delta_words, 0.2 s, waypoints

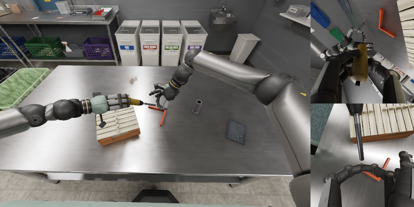R 16 521 440, -51 85 -15, -29 0 96, 0, tips 0 -9 129, 23 90 138, 0 5 131, -23 89 139. L -142 425 388, 82 32 47, -55 69 47, 31, tips 0 20 144, 23 -14 144, 0 -28 146, -23 -17 144. Base. Camera 690, 0 75 66, 100 0 0

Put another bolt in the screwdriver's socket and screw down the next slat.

R left 1 up 1 tipaway 0 open 1t500503498i500500500m500495497r500500500 L right 4 down 2 away 2 tipaway 0 close 15t500473487i500503499m500528489r500511495 B500500500
